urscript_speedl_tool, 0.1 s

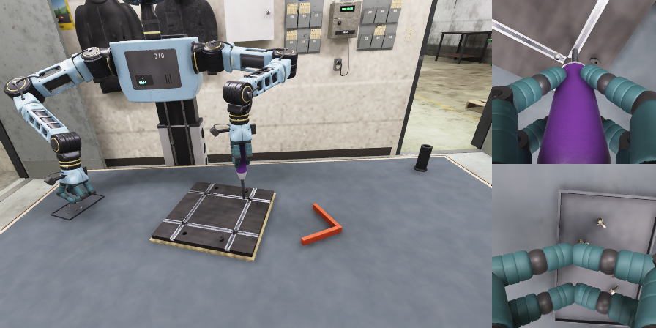R -624 519 755, -5 98 -18, -96 0 28, 0, tips 19 -6 107, 19 5 107, -19 5 107, -19 -5 107. L -33 380 753, -1 100 0, -20 0 98, 11, tips 21 13 130, 19 -14 130, -19 -7 128, -19 8 128. Base. Camera 548, -2 46 89, 100 5 0

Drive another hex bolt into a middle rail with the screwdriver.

speedl(in_tool([0.002, -0.006, 0.001, 0.00, 0.00, 0.00]), a=5) # right
rq_move(255) # right
set_thumb([0.000, 0.000, 0.000]) # right
set_index([0.000, 0.000, 0.000]) # right
set_middle([0.000, 0.000, 0.000]) # right
set_ring([0.000, 0.000, 0.000]) # right
speedl(in_tool([-0.002, -0.006, -0.081, 0.00, 0.00, 0.00]), a=5) # left
rq_move(255) # left
set_thumb([0.000, 0.000, 0.000]) # left
set_index([0.000, 0.000, 0.000]) # left
set_middle([0.000, 0.000, 0.000]) # left
set_ring([0.000, 0.000, 0.000]) # left
set_base([0.000, 0.000, 0.00])
